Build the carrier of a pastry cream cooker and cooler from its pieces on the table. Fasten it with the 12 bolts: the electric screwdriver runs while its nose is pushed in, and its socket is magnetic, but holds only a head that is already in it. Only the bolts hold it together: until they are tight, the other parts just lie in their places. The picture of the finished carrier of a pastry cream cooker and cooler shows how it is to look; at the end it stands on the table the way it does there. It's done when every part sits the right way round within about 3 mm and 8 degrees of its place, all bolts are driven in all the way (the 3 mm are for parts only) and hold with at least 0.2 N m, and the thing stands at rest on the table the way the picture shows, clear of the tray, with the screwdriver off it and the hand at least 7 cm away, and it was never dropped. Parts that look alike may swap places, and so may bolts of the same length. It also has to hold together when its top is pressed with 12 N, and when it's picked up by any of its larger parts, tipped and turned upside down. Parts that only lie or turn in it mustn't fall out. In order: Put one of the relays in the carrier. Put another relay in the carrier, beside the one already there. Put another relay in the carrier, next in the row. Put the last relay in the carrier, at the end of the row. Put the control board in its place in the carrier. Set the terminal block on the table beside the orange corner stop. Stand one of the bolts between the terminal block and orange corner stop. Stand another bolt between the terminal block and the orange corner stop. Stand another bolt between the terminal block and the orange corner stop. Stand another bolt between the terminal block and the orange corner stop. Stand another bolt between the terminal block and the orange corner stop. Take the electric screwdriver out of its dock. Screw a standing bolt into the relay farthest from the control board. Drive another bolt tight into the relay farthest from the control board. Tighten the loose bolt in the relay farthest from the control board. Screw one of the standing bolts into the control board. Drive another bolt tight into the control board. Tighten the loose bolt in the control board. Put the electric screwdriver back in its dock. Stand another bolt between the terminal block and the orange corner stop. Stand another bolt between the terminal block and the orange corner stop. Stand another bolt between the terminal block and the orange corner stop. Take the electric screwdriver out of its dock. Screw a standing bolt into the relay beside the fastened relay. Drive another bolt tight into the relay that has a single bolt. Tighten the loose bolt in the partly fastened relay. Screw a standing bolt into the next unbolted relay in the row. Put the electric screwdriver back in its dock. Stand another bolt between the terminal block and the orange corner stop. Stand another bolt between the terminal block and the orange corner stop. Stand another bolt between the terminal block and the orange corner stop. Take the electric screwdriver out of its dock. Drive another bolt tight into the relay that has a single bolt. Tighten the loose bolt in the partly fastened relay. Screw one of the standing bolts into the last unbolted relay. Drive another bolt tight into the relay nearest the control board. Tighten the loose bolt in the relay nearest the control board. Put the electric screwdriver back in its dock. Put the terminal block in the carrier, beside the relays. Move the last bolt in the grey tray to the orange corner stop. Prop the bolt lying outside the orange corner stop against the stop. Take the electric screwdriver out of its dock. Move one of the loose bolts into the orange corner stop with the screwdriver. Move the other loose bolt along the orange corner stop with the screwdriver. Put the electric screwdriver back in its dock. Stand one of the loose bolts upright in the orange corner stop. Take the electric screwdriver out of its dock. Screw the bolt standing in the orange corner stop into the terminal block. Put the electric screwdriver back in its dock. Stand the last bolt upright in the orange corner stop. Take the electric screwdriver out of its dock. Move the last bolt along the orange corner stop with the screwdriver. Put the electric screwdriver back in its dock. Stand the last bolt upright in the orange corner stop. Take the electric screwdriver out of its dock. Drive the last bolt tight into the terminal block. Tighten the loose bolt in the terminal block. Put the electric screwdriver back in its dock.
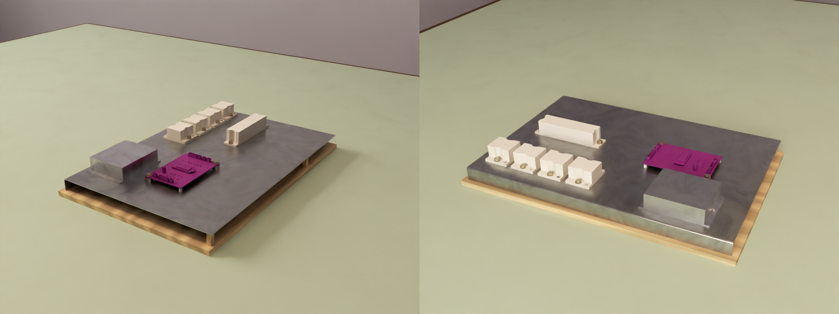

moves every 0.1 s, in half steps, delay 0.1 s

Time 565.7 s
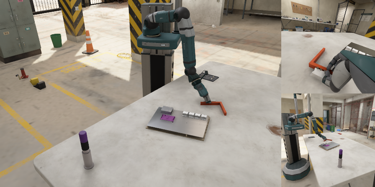C527 R606691583552586498495501400000t518537606i519557608m506543572e563564635

hold
Rt500494501i499505500
hold
Rt500495500
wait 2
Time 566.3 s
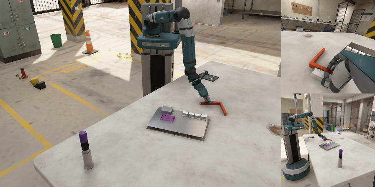C527 R606691583552586498495501400006t518532607i518562608m506544574e563564635

hold
R498494502
R496482508
R495476518
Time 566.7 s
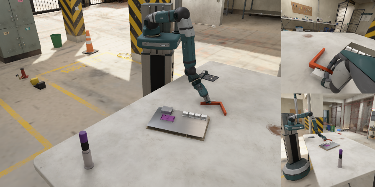C527 R605690583552585498495501400006t518532606i518562608m506544574e563562635

R491476528
R491482526
hold
hold
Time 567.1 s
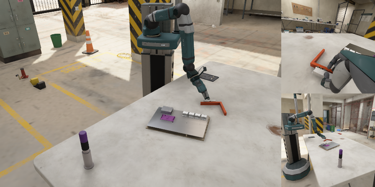C527 R604686588552585498496501400006t518532606i518562608m506544574e562557637

hold
hold
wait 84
R502500500t500503500i501496500
R512502492500498500500t500505500i501495500
